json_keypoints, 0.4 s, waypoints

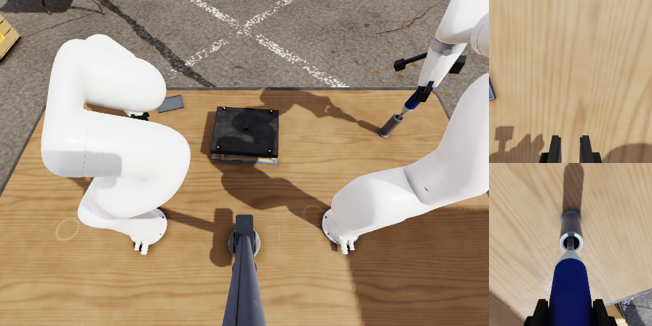R 444 -585 243, -12 -22 -97, 88 -48 0, 36. L 420 364 152, 1 0 -100, -100 -10 -1, 15. Head 0 63. Camera -97 0 788, 45 0 -89, 0 -100 0
{"right": {"points": [458.7, -558.1, 359.1, 419.8, -571.6, 242.9, 469.1, -598.6, 243.2]}, "left": {"points": [419.7, 364.5, 272.0, 402.9, 362.5, 151.9, 438.1, 365.8, 152.2]}, "head": [-0.001, 1.100]}

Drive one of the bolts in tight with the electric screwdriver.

{"right": {"points": [460.5, -554.4, 425.6, 436.8, -576.9, 309.7, 454.6, -586.7, 309.7]}, "left": {"points": [419.7, 364.5, 272.1, 402.9, 362.4, 152.0, 438.1, 365.8, 152.2]}, "head": [-0.003, 1.100]}
